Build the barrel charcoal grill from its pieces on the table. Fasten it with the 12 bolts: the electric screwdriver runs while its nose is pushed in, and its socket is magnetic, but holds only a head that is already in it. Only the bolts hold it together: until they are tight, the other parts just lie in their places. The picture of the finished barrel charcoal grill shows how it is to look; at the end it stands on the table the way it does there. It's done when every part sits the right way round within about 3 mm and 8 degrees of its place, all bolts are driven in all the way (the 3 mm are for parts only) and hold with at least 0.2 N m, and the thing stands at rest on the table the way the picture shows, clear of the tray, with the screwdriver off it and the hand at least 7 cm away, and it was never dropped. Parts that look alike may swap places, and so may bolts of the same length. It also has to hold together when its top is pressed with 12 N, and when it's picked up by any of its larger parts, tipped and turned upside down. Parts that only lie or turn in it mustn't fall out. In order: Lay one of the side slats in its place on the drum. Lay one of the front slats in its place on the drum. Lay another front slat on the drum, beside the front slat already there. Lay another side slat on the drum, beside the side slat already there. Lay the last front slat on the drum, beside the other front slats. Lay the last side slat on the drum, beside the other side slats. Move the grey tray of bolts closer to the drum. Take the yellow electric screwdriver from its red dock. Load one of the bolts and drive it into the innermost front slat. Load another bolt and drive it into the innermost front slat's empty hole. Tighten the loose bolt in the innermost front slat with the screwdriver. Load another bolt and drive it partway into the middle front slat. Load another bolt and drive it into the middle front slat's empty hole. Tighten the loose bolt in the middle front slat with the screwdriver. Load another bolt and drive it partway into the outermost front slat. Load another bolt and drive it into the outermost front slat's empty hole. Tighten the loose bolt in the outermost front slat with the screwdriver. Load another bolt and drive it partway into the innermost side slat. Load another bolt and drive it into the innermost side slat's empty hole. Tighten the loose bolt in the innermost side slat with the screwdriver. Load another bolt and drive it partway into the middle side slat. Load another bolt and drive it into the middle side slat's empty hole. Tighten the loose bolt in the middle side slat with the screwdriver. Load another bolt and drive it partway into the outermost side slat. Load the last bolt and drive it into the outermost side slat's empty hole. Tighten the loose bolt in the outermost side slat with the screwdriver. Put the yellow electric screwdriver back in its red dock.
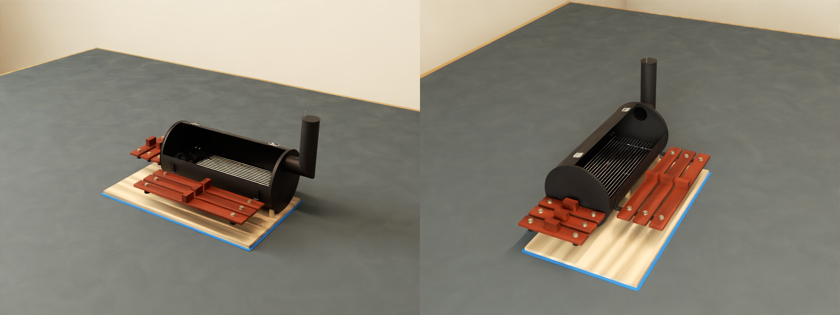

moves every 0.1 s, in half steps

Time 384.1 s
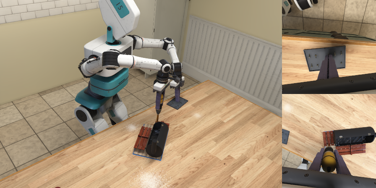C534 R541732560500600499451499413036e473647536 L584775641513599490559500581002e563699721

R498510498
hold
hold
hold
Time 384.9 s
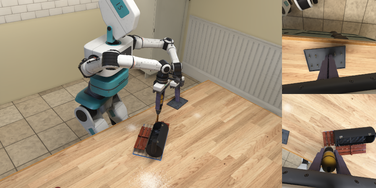C534 R540732560500600499452499413036e473648535 L584775641513599490559500581002e563699721

hold
hold
hold
hold
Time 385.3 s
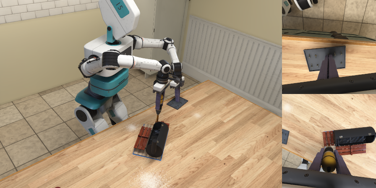C534 R541732560500600499451499413036e473648535 L584775641513599490559500581002e563699721

hold
hold
R500502500
R500496500
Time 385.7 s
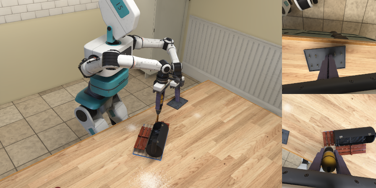C534 R541732560500600499451499413036e473648535 L584775641513599490559500581002e563699721

R500496500
R500498500
hold
hold
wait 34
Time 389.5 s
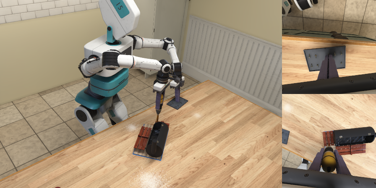C534 R541732560500600500451499413036e473647535 L584775641513599490559500581002e563699721

hold
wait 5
L500494498
L498478496500498500500
L493466491500488502500
